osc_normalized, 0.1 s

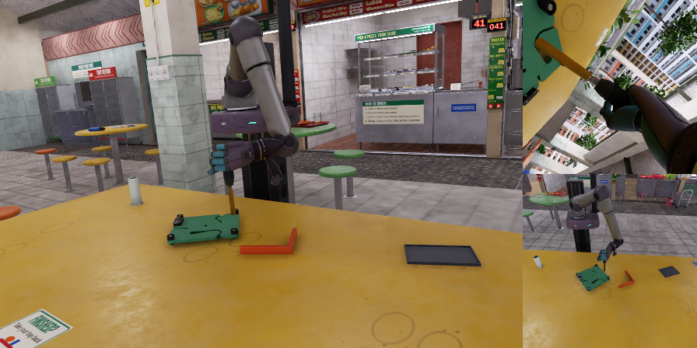R 508 106 204, 10 -99 -6, 99 10 -4, 0, tips 35 64 102, 20 39 67, 5 39 66, -9 35 61, -23 35 56. Base. Camera 1481 742 421, -88 -42 -22, -41 91 -8

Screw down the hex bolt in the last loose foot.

[-0.105, -0.054, 0.000, -0.004, 0.001, 0.056, 1.00, 0.000, 0.000, 0.000, 0.000, 0.000, 0.000, 0.000, 0.000, 0.000, -0.007, 0.000, 0.005, 0.000, 0.000, 0.000, 0.000, 0.000, 0.000]
